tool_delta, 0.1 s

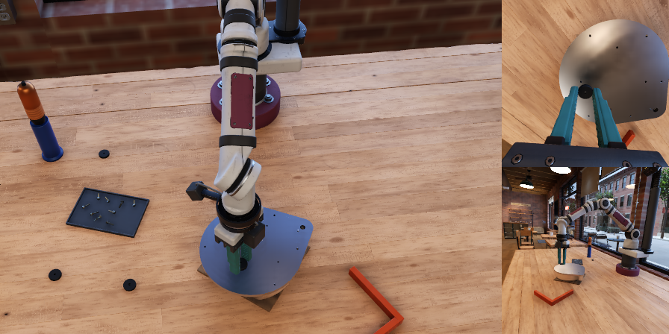R -17 859 500, 1 100 0, 60 -1 80, 23. Camera 954, 0 77 64, 100 0 0

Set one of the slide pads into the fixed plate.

R507493511500500502478
